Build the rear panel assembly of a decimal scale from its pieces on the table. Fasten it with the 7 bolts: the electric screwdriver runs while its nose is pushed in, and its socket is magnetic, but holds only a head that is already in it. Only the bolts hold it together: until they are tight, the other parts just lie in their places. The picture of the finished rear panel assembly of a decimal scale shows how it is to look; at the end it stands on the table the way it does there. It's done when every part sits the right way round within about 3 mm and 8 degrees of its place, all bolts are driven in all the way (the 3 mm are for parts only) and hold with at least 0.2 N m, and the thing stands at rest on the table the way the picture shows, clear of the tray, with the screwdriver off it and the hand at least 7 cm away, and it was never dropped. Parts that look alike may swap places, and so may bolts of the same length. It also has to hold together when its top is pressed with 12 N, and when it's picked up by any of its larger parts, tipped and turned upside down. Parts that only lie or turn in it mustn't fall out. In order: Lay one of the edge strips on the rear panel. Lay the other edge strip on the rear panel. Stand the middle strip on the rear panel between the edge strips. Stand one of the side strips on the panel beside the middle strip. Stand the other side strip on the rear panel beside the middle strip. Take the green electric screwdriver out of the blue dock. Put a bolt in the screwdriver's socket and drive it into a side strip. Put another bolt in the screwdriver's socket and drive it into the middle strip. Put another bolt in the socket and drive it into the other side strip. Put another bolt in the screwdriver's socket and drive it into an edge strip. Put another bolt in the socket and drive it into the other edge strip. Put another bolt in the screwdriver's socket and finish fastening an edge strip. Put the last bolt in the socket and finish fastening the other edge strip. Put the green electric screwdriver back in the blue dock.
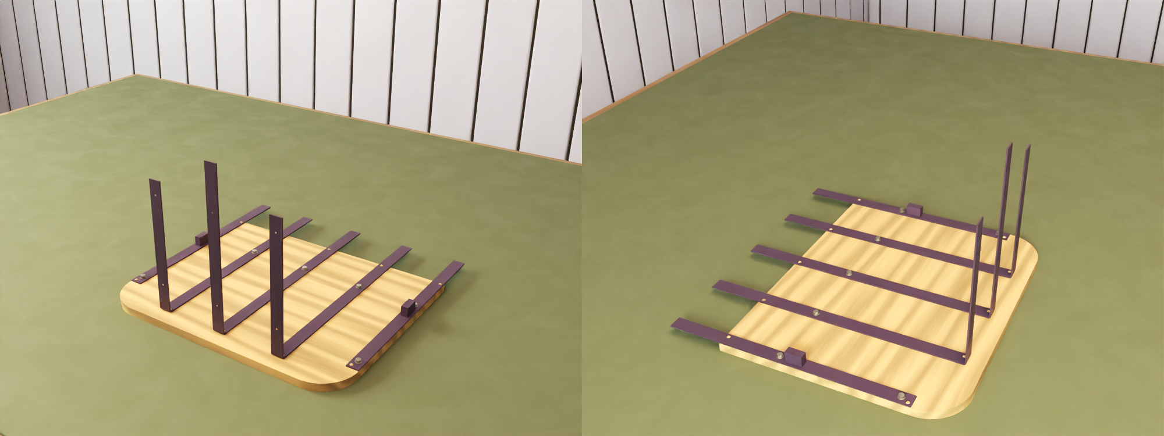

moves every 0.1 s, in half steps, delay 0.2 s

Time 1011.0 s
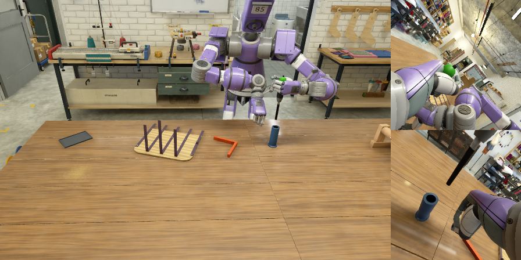C530 R586668558500600500507500400000t518541606i519549607m507545564r490543557e509608590 L593608561422498562562504578000t535435602i520461566m505462566r490464559e685632610

R497488497500472500500 L507518507
R497490497499478499500 L503514503
R499494499501484499500 L500510500r500492494
Lm501493493
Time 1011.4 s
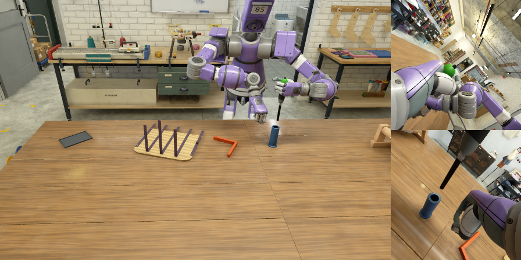C530 R586665557499600499531500405000t518541606i519549607m507545564r490543557e503605592 L595612564421499561561504579000t535435602i520461566m505462566r490464559e687634615

R500498500500498500500
R500500500
hold
hold
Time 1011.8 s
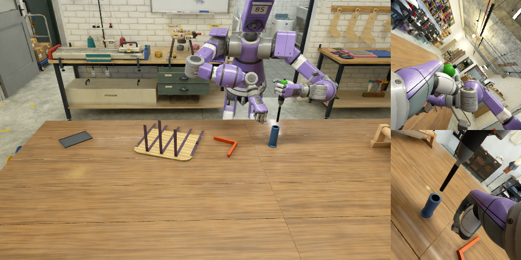C530 R585664557500600500538500408000t518541606i519549607m507545564r490543557e502604592 L595613564421498561561504579000t535435602i520461566m506462566r491464559e686635615

Lm500492494
hold
Lm499492494
Lr499492494
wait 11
Lr499492495
hold
hold
R494496497t501511493i502491493m500500501r500500501e496490501 L499508504m501492493
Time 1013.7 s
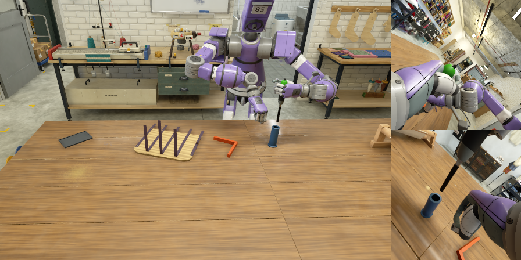C530 R585664556500600500538500408000t518541606i519549607m507545564r490543557e502604592 L595613564421498562561504579000t535435602i520461566m505462566r490464559e686634615

R483492488t500499498i500504498m500501503r500499504 L498524510
R469484480t499485501i498516500m500500505r500497507 L498534513500500500500
R458478474t498478502i497520501m500499508r500498507 L500538508
R454476472i498518501 L499538504r499492494
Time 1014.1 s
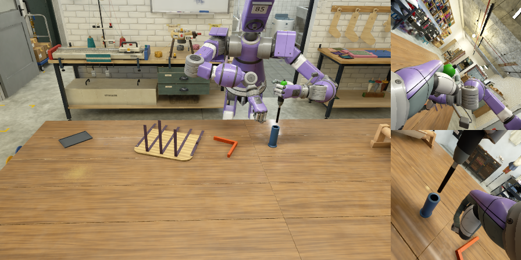C530 R584664555500600500538500408000t518541605i520551607m507545565r490542559e501603593 L595615565421498562561505579000t535435602i520461566m506462566r490464560e686635616

R455478474i498511500m500499505 L499540501
R462480478t500497499i499505500r500500501 L500546500i501492492m500492493
R471486484 L500556500
R483492491 L500564500m499492493
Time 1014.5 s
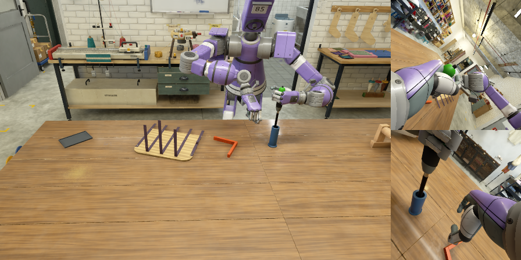C530 R575659550500600500538500408023t516520607i517573607m507544573r490540566e494599596 L595624566421498561561504579000t535435602i520461566m506462566r490464560e685639619

R493496496 L500566500e487522510
Re500492500 L500558500
R500500500 L500546500
L500530500
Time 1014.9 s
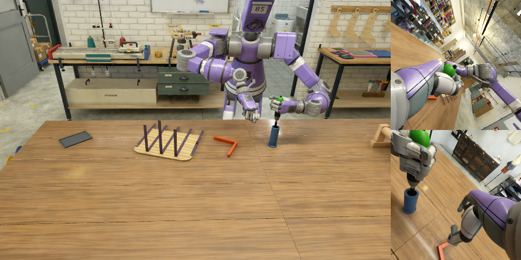C530 R570657548500600500538500408024t516519606i516574607m507543575r490540566e491598598 L595637566421498562561504579000t535435602i520461566m505462566r490464560e682644621

Lr500493493
hold
hold
hold
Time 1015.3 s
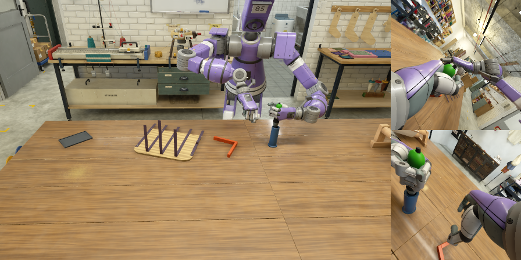C530 R570657548500600500538500408024t516519606i516574607m507543575r490540566e491597598 L595644566421498562561504579000t535435602i520461566m505462566r490464559e679646622

hold
Lr499492494
L500500500
L500504500
L500508500m501492494
L500510500
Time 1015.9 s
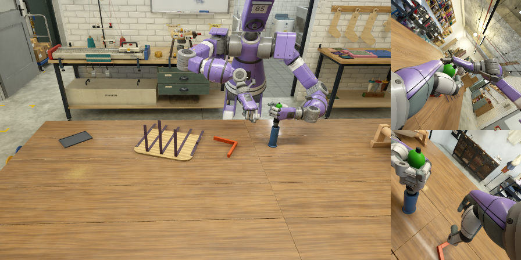C530 R570657548500600500538500408024t516519606i516574607m507543575r490540566e491597598 L595644566421498562562504579000t535435602i520461566m505462566r490464559e680646622

L500508500
L500508500
L499510501
L500510503
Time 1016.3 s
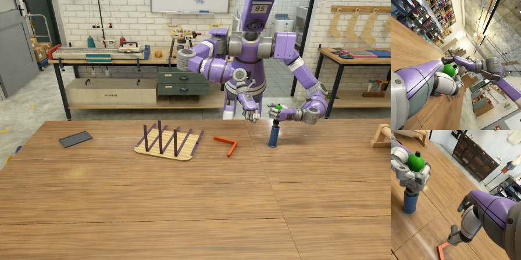C530 R570657548500600500538500408024t516519606i516574607m507543575r490540566e491597598 L595646566421498562562504579000t535435602i520461566m506462566r490464559e679647622

L500500500m499492494
L499496501
hold
hold
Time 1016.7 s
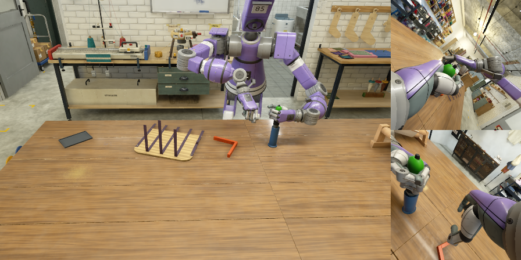C530 R571657548500600500538500408024t516519606i516574607m507543575r490540566e491597598 L595647566421499562562505579000t535435602i520461566m505462566r490464559e678647622

hold
Lr499492495
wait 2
Li500492491
Lt499500500i500500501m500499498r500499499
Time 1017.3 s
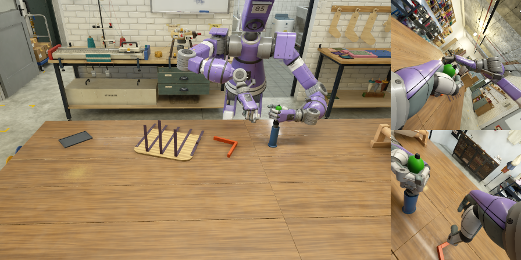C530 R571657548500600500538500408024t516519606i516574607m507543575r490540566e491597598 L595647566421498562562505579000t535435602i520461566m505462566r490464560e678647622

Lt499508508i500505515m500499505r500500501
Lt497525518i501492543m500494528r500502517
Lt489554522i502459557m499471551r498484547
Lt482561512i502437541m499440549r497445558
Li500443511r498435539
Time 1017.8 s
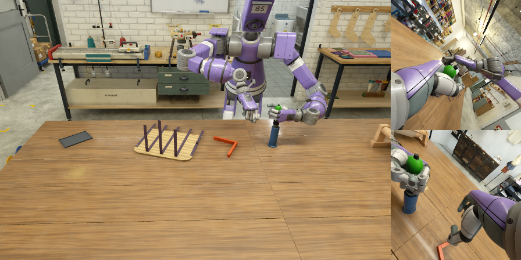C530 R570657548500600500538500408024t516519606i516574607m507543575r490540566e491597598 L595647566421498562562504579000t535447612i520465585m505462577r490466566e679647622

Lt490525496
Lt496511497m500484499r501482499
Lm500490499r500489498
Li500499500r499492499
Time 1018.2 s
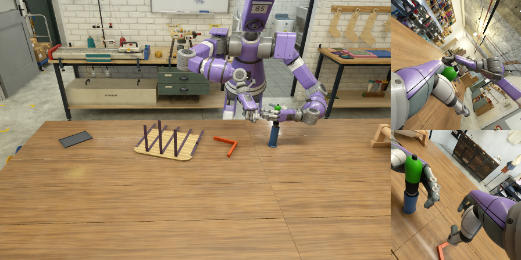C530 R570657548500600500538500408024t516519606i516574607m507543575r490540566e491597598 L595647566421498562562504579091t517507625i521398625m504404626r488405623e679647622

Li500499500
Lm500499500r500498500
L507500496
L521500485
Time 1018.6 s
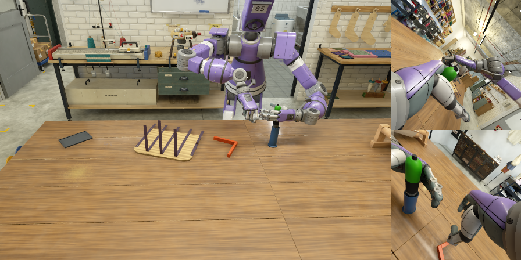C530 R570657548500600500538500408024t516519606i516574607m507543575r490540566e491597598 L595647566421498562562504579096t515512623i521394624m504394625r487394622e679647622

L536498474
L542500468
L552500461
L559498454
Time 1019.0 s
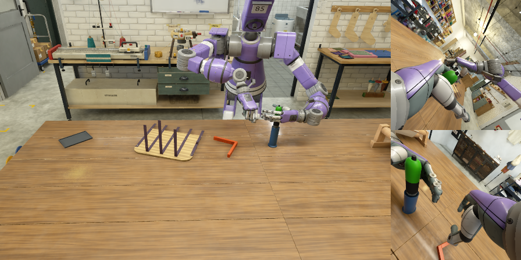C530 R570657548500600500538500408024t516519606i516574607m507543575r490540566e491597598 L599647563421498562562504579096t515512623i521394624m504394625r488393622e679646621

L562498452
L559500454
L549500461
L536500471
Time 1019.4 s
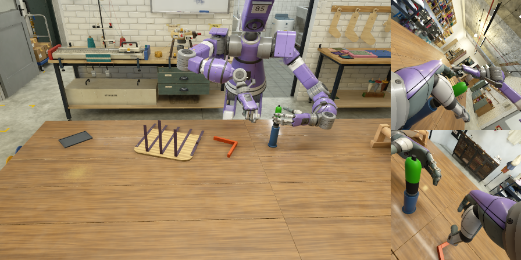C530 R570657548500600500538500408024t516519606i516574607m507543575r490540566e491597598 L612646554421498561561504579096t515512623i521394624m504394625r488393622e678644615

L522500482
hold
hold
hold
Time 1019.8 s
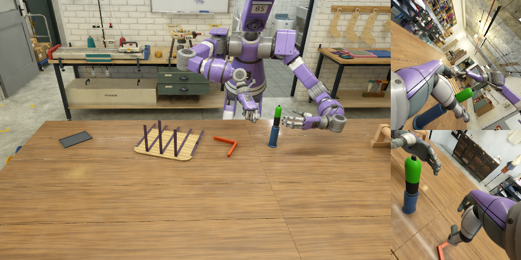C530 R570657548500600500538500408024t516519606i516574607m507543575r490540566e491597598 L620646547421498562561504579096t515512623i521394624m504394625r488393622e676642609

hold
hold
hold
hold
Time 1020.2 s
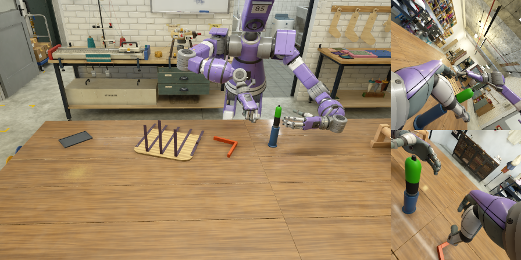C530 R570657548500600500538500408024t516519606i516574607m507543575r490540566e491597598 L620646547421498562562504579096t515512623i521394624m504394625r488393622e676642609

hold
hold
hold
hold
